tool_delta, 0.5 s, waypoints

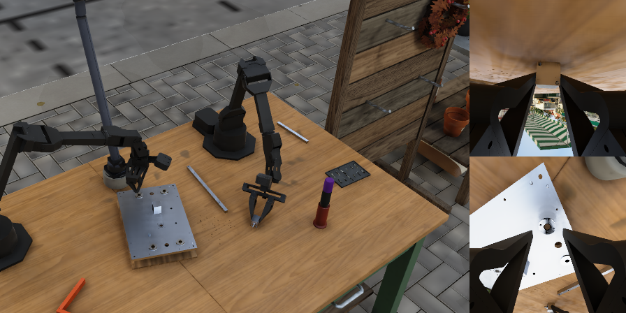R -232 1347 1487, 4 100 0, 13 0 99, 39. L 168 1412 1428, -27 65 -72, 94 0 -35, 26. Camera 2194, 4 63 78, 100 -7 0

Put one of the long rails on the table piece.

R519448482498502486501 L466487483503502483490
